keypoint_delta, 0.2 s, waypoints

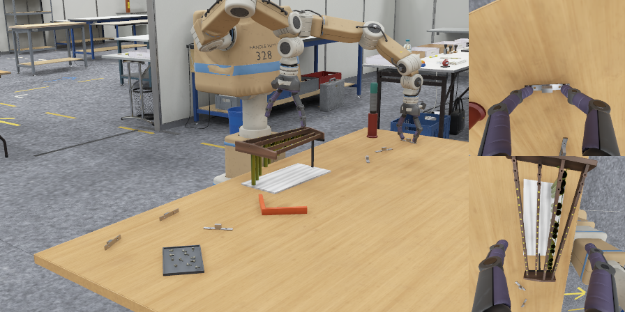R 158 424 1967, -8 100 6, -76 -10 64, 126, tips 0 -74 146, 0 74 147. L 707 620 2428, 0 100 0, 55 0 -83, 46, tips 0 32 146, 0 -31 147. Base. Camera 640, -1 27 96, 100 3 0

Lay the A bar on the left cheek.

R500500500500500499500500499t500500500i500500500 L500500500494500508506500491t500495500i500506500
